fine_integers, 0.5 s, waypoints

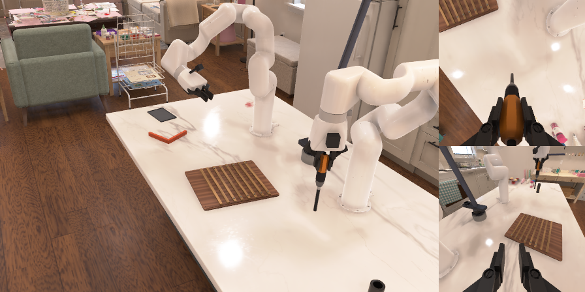R 379 -310 1018, -32 87 -36, 94 34 0, 22. L 347 430 1079, -1 -3 -100, -90 43 -1, 27. Camera 1141 1253 1740, -41 -77 -49, -89 46 2
37934,-31003,101830,-11656,-16643,-7950,2198,34662,43040,107928,16693,-26341,383,2675

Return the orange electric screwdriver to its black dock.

37928,-31006,101835,-11653,-16646,-7947,2200,36558,61329,109592,14624,-27530,278,114
